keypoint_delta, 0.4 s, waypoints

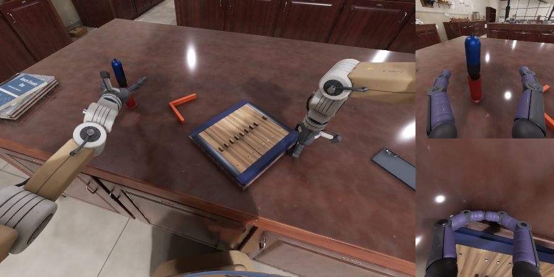R 320 551 392, 0 100 1, -56 1 -83, 0, tips 0 -9 128, 0 6 128. L -308 390 595, -8 16 98, 100 -4 9, 126, tips 0 75 146, 0 -74 147. Base. Head -8 50. Camera 547, 0 77 64, 100 0 0

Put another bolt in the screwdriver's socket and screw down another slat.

R500501500500500499499500499t500502500i500498499 L500500500t500500500i500501500 B500500501 E502500
